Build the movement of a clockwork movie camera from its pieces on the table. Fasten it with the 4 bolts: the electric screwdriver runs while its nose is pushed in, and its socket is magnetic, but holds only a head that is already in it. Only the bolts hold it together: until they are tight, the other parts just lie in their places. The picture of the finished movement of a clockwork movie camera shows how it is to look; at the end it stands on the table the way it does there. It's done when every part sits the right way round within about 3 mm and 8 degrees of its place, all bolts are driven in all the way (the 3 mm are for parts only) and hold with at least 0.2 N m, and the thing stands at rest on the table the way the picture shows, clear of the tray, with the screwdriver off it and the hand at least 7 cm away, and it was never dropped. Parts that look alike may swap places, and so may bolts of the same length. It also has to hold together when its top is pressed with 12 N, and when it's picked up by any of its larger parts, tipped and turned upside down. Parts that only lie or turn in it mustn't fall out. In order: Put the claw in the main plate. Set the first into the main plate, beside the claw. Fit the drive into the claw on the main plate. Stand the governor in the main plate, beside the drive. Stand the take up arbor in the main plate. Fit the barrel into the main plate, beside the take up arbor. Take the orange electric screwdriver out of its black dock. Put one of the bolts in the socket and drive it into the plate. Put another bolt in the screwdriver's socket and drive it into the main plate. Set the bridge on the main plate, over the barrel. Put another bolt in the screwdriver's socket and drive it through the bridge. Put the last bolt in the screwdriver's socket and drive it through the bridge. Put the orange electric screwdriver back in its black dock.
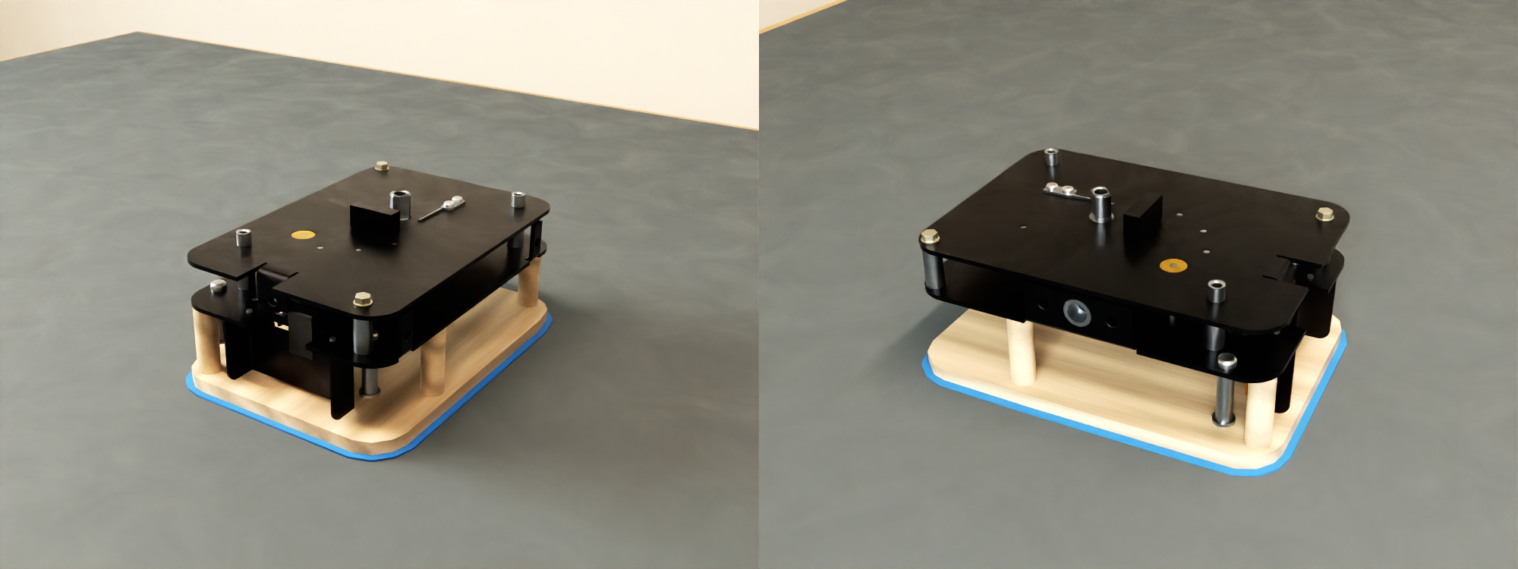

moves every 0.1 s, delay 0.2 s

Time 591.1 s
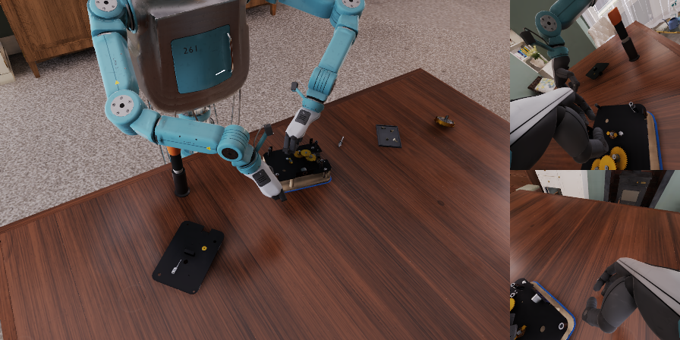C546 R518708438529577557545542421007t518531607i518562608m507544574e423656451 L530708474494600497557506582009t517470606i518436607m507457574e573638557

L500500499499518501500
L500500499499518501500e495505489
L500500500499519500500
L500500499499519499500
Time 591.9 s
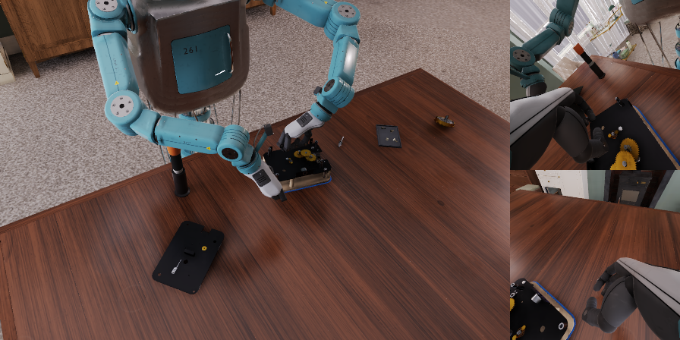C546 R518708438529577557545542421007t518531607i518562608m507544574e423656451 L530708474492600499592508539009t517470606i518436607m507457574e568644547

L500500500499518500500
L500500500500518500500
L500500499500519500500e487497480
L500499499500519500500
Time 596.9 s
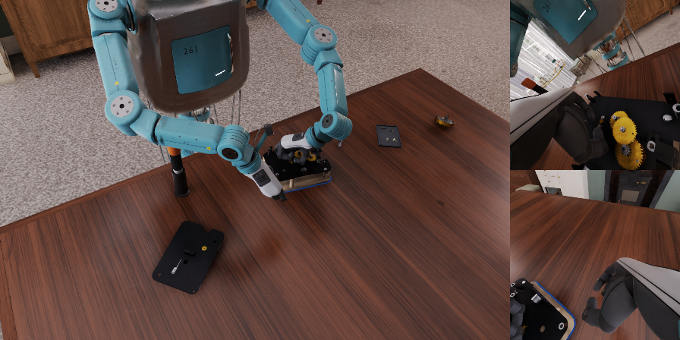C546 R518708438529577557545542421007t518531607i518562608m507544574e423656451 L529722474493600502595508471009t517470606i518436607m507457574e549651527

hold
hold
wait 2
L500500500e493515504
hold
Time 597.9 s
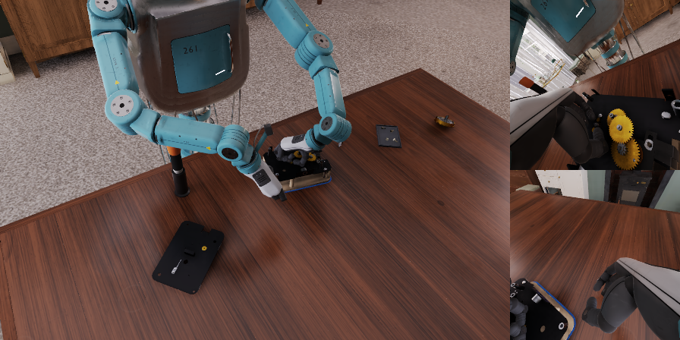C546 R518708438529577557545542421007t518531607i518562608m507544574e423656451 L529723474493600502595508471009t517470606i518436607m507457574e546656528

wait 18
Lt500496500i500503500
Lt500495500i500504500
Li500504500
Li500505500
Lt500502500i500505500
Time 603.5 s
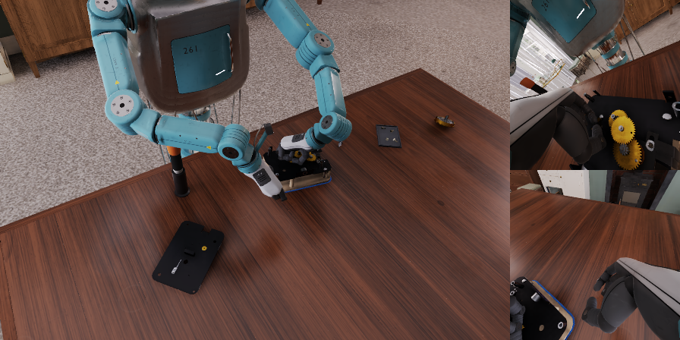C546 R518707438525580555547540421007t518531607i518562608m507544574e423655451 L529720474493600502595507471000t517465606i519445607m507456568e548655529

R501495506488489506500 L509486497502487499500
R501495506487488507500 L511492497502484499500t500497499
R501495506488488507500 L511495497502483499500
R502495505488488506500 L511495497502483499500
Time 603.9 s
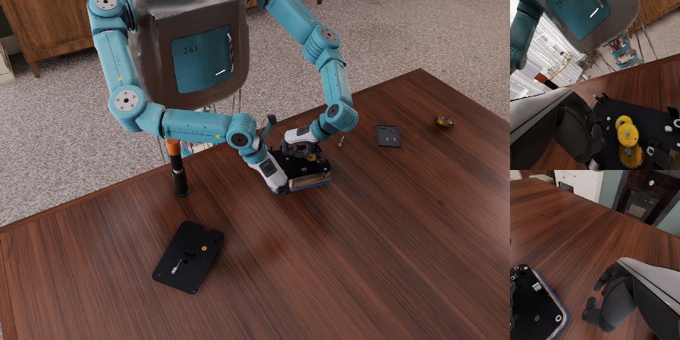C546 R518706440509590544557531424007t518531607i518562608m507544574e427651450 L533714473494600503599507489000t517465606i519445608m507456568e553653533

R501496506488488506500 L511495498502483499500
R501495506488488506500 L511495498502483499500
R502496506488488506500 L512495497502483499500
R502496506488489506500 L512496497502483499500e511495511
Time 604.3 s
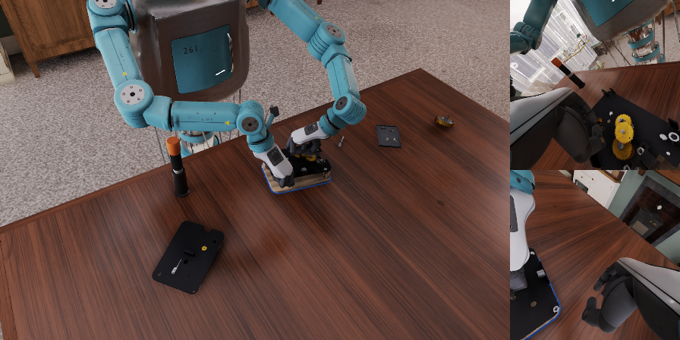C546 R518704442495596527568523430007t518531607i518562608m507544574e430648450 L537711472494600504599505514000t517465606i519445608m507456568e558653538

R501496507488489506500 L511496498502484498500
R501496507488488506500 L511496497501484498500
R501496507488488506500 L510500497501486499500
R501496507488488506500e509489502 L508505498501489499500
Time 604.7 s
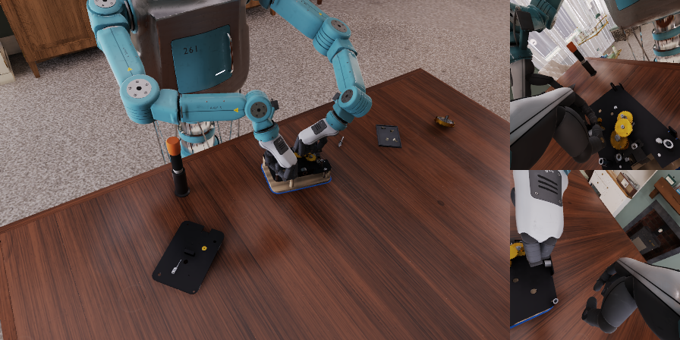C546 R518702444483598507577518439007t518531607i518562608m507544574e434645451 L542710470496600506592502539000t517465606i519445608m507456568e562651543

R501496506488488506500 L504509499501493500500
R501497506488489506500 L500510501
R501497507488489507500 L499507501
R500497507488488507500 L500502500
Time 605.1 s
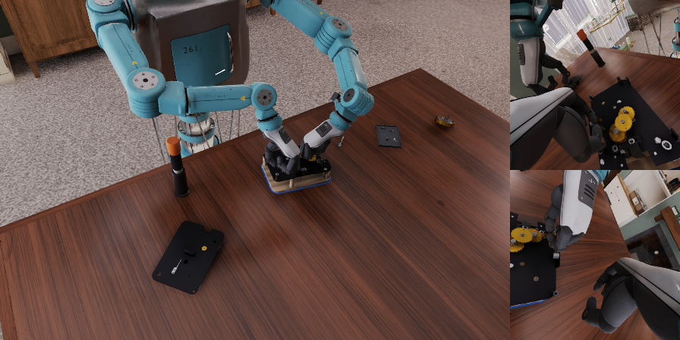C546 R518701446475596485586515451007t518531607i518562608m507544574e438641452 L544713470495600507587501549000t517465606i519445608m507456568e562653544

R500497507488488506500
R500498506489490505500
R500498504492493504500
R500498502495495503500
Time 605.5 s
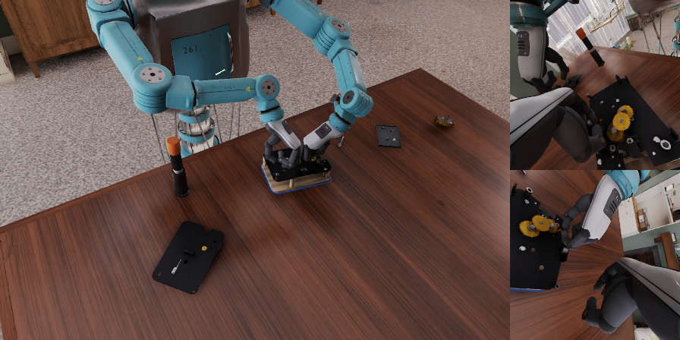C546 R518699448471589464592515463007t518531607i518562608m507544574e441639453 L544713470495600507587501549000t517465606i519445608m507456568e562653544

R501499501
hold
hold
hold
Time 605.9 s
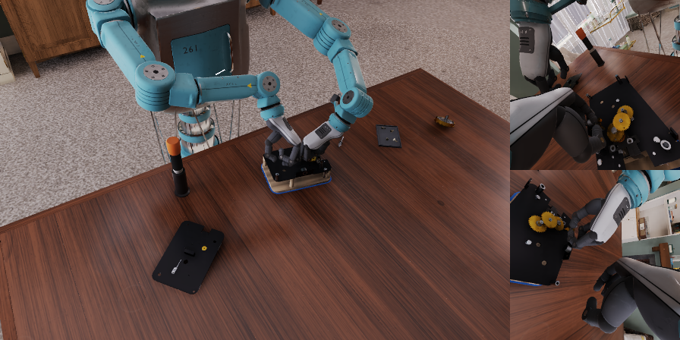C546 R518698448470586459593516466007t518531607i518562608m507544574e442638454 L544713470495600507587501549000t517465606i519445608m507456568e562653544

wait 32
L500500500499499500500
L500501499498496500500
L500501499498493500500
L501502498497491501500
L501503498497492501500
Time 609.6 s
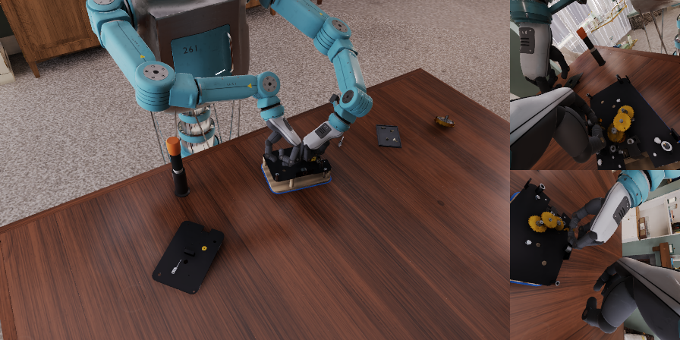C546 R518699448470586459593516466007t518531607i518562608m507544574e442638454 L544714470495600505585502552000t517465606i519445608m507456568e563653547

L501506499498495501500
L500509500499497501500
L500509501
L500507502
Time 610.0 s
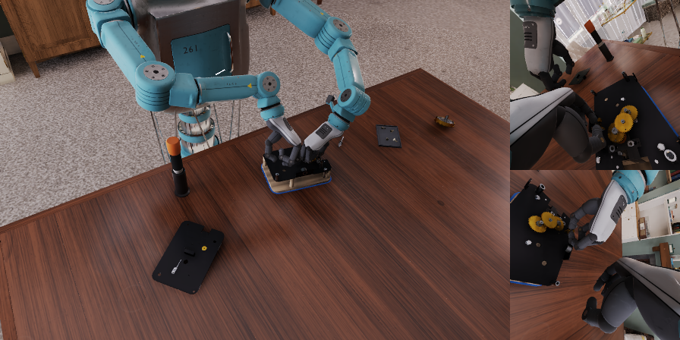C546 R518699448470586459593516466007t518531607i518562608m507544574e442638454 L545716469493600501580505560000t517465606i519445608m507456568e563656549

hold
hold
hold
hold
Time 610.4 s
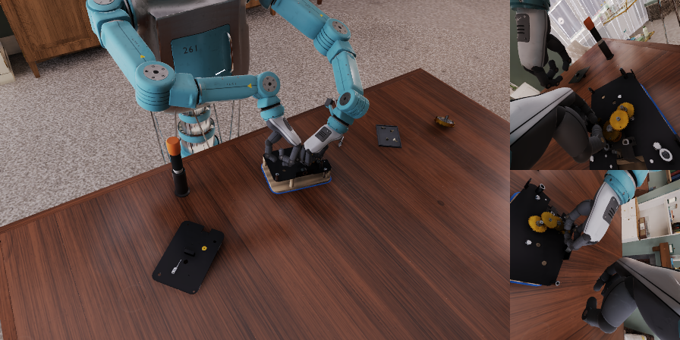C546 R518699448470586459593516466007t518531607i518562608m507544574e442638454 L545718470493600501579505561000t517465606i519445608m507456568e563656550

Le493515502
hold
hold
hold
hold
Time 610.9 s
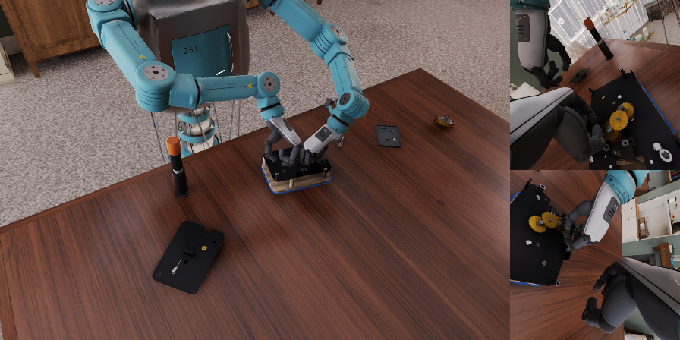C546 R518699448470586459593516466007t518531607i518562608m507544574e442638454 L545718470493600501579505561000t517465606i519445608m507456568e561660550

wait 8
L500501500
hold
L500500500
hold
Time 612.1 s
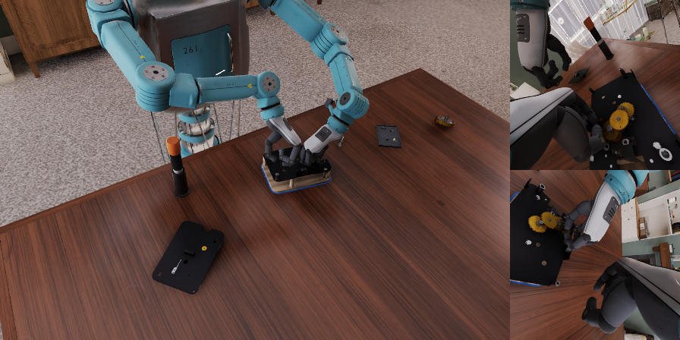C546 R518699448470586459593516466007t518531607i518562608m507544574e442638454 L545718470493600501579505561000t517465606i519445608m507456568e561660550

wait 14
L501501501499499501500
L501501501499499502500
hold
L500501500
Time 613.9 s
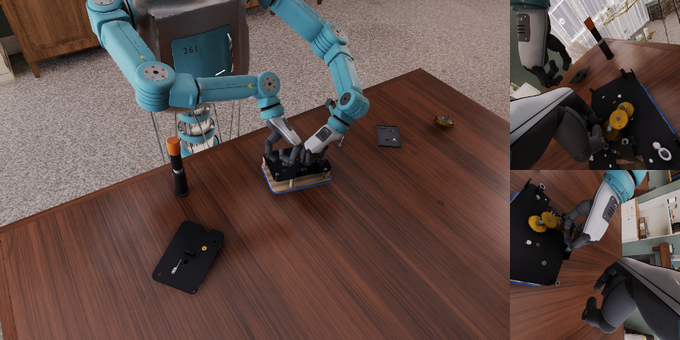C546 R518699448470586459593516466007t518531607i518562608m507544574e442638454 L545718470492600500579507561000t517465606i519445608m507456568e561661551

hold
L500501500
L499501500
L499501500
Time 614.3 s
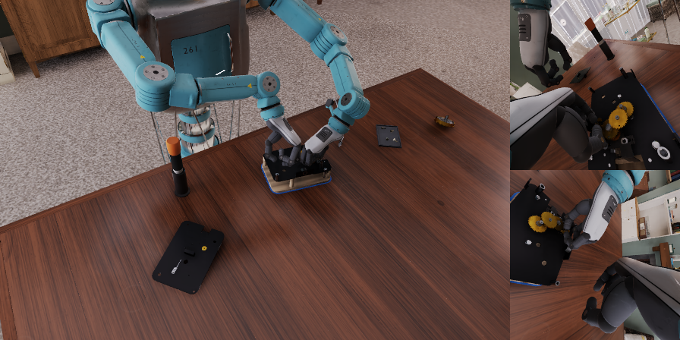C546 R518699448470586459593516466007t518531607i518562608m507544574e442638454 L545718470491600500579507561000t517465606i519445608m507456568e561661551

hold
hold
L500501500
hold
hold
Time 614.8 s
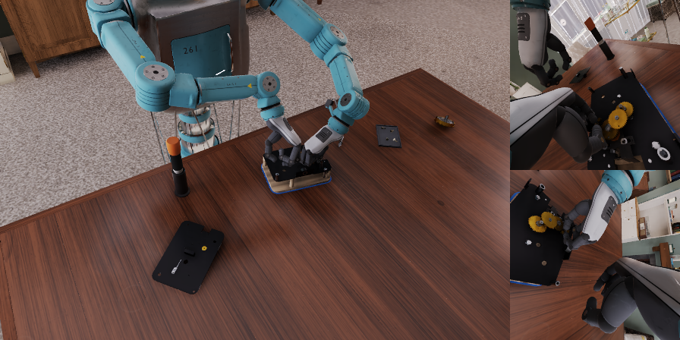C546 R518699448470586459593516466007t518531607i518562608m507544574e442638454 L545719470491600500579507561000t517465606i519445608m507456568e561661551

hold
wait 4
Le486519500
hold
L501502501
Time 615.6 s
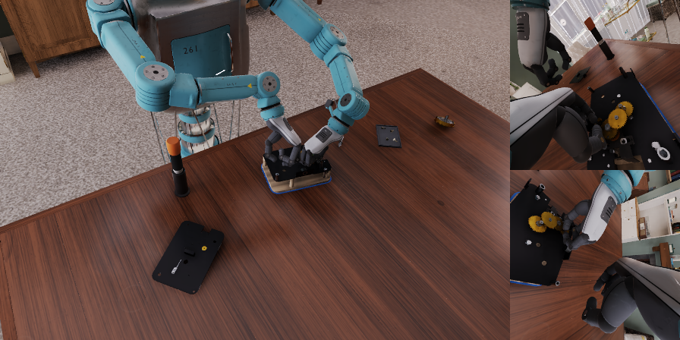C546 R518698448470586459593516466007t518531607i518562608m507544574e442638454 L545719470491600500579507561000t517465606i519445608m507456568e559664551

hold
hold
hold
hold
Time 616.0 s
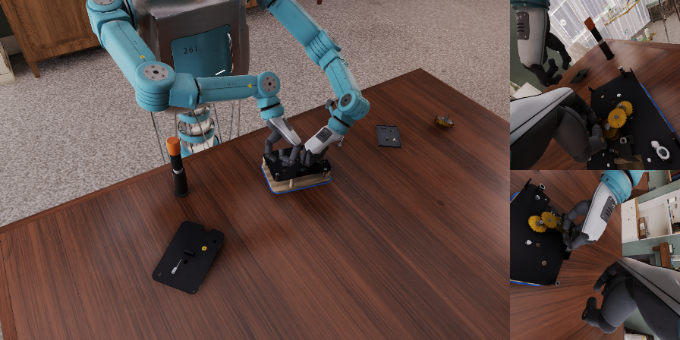C546 R518699448470586459593516466007t518531607i518562608m507544574e442638454 L545719470491600500579507561000t517465606i519445608m507456568e558666551

hold
hold
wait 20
L500500500499499500500
L500500501497498500500
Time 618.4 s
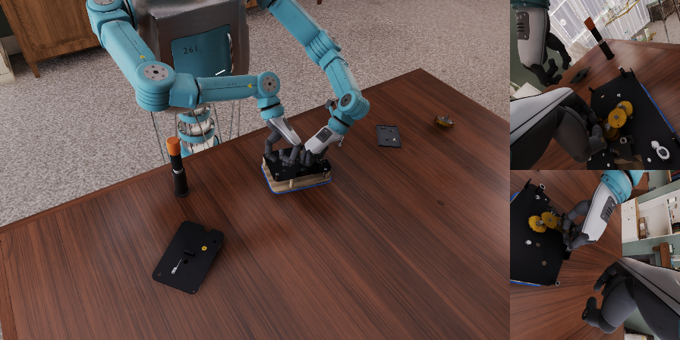C546 R518699448470586459593516466007t518531607i518562608m507544574e442638454 L545719470491600500579507561000t517465606i519445608m507456568e558666551

L500500501496497500500
L500500501496497500500
L500500501497498500500
L500500501498499500500
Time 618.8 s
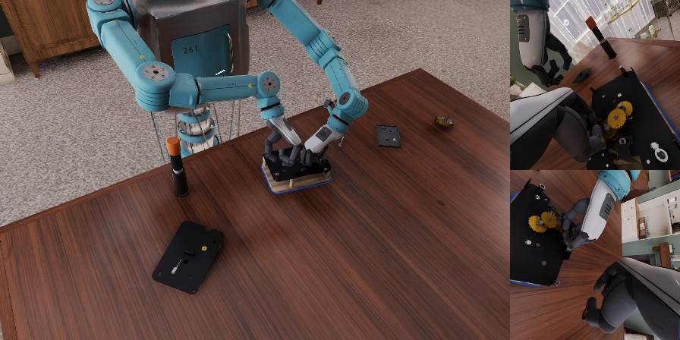C546 R518699448470586459593516466007t518531607i518562608m507544574e442638454 L545719470491599495576510564000t517465606i519445608m507456568e558667555

L500500501499499500500
hold
Lt501498499
hold
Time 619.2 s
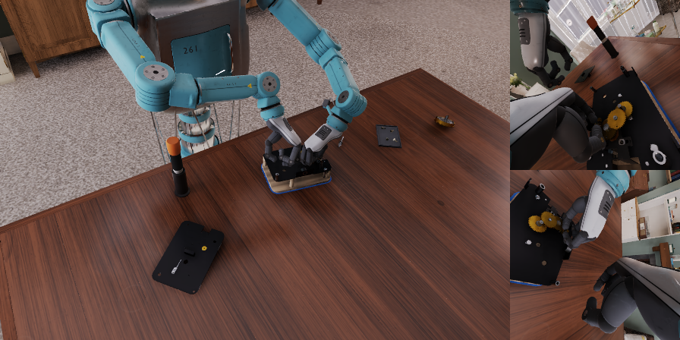C546 R518699448470586459593516466007t518531607i518562608m507544574e442638454 L545719470492599493575511565000t517465606i519445608m507456568e559668556

hold
Le495506500
hold
Li500501499m500500501
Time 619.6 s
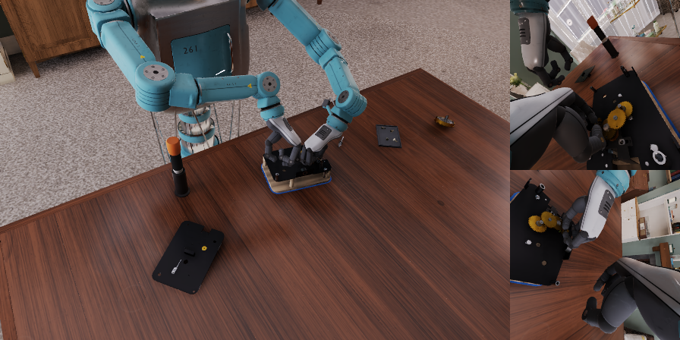C546 R518699448470586459593516466007t518531607i518562608m507544574e442638454 L545719470492599493575511565000t517465606i519445608m507456568e558669556

Lt501500500i500498500m500500502
Lt500501500i499495500m499500505
Lt500502500m499500505
Li500496500
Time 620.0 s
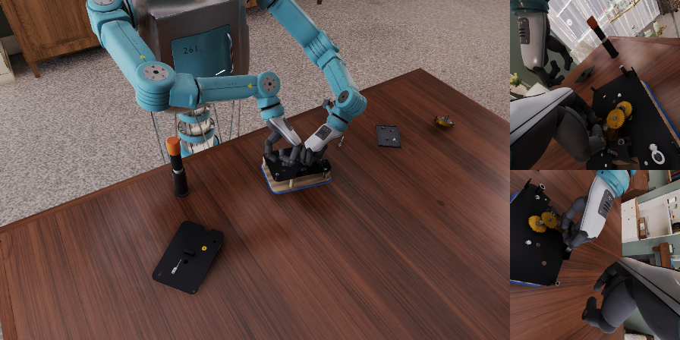C546 R518699448470586459593516466007t518531607i518562608m507544574e442638454 L545719470491599493575511565000t518465606i519443608m507457570e557669556

Lm500500502
hold
hold
Li499500500
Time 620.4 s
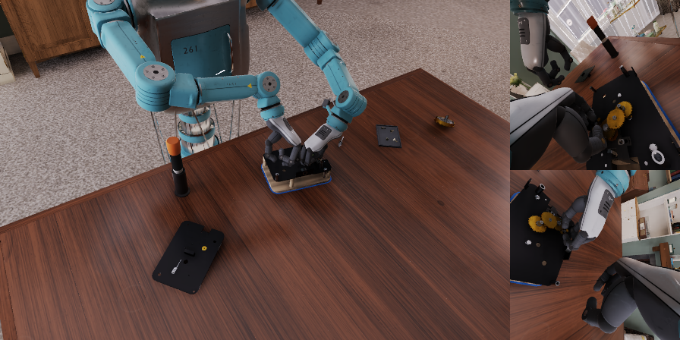C546 R518699448470586459593516466007t518531607i518562608m507544574e442638454 L545719470491599493575511565003t518466606i519439608m506457574e557669556

hold
hold
hold
hold
